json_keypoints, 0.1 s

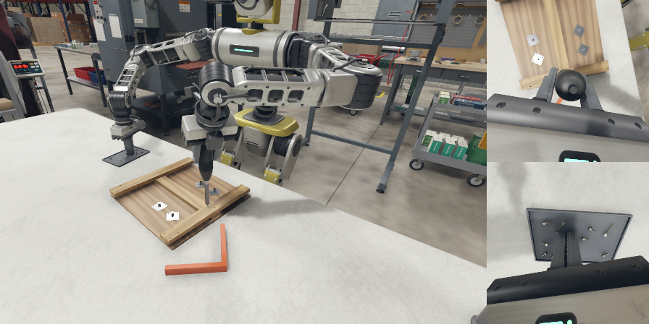R 374 -346 15, 0 0 -100, 92 39 0, 2. L 457 139 192, -21 -37 -91, -87 50 0, 36. Base. Camera 857 522 481, -73 -49 -48, -58 82 4
{"right": {"points": [374.2, -346.0, 135.0, 364.4, -350.1, 15.0, 384.2, -341.7, 15.0]}, "left": {"points": [482.4, 182.8, 300.7, 433.0, 152.8, 191.9, 481.4, 125.1, 191.8]}, "base": [0.0, 0.0, 0.000]}

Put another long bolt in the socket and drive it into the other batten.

{"right": {"points": [374.1, -346.0, 134.2, 365.1, -349.8, 14.2, 383.8, -341.9, 14.2]}, "left": {"points": [481.7, 182.3, 301.2, 436.8, 149.7, 192.4, 476.5, 127.0, 192.4]}, "base": [-0.2, 0.0, 0.000]}
